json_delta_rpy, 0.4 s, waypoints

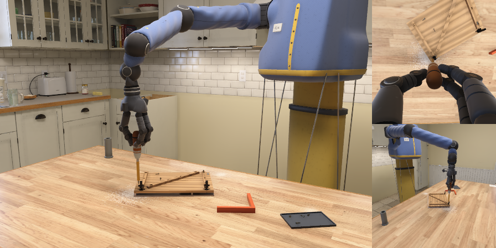R 980 13 219, -4 3 -100, -38 92 4, 18, tips 0 -24 175, 15 18 177, -15 13 176. Base. Camera 1505 1151 523, -54 -82 -19, -83 55 0

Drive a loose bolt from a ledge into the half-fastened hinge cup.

{"arm": {"position": {"x": 1.4, "y": -0.7, "z": -20.8}, "rotation": {"roll": 0.0, "pitch": -0.3, "yaw": -0.3}, "grip": 0.02, "thumb": {"thumb_x": 0.0, "thumb_y": 20.7, "thumb_z": -8.8}, "index": {"index_x": 0.0, "index_y": -21.1, "index_z": -9.1}, "middle": {"middle_x": 0.0, "middle_y": -9.7, "middle_z": -4.1}}}
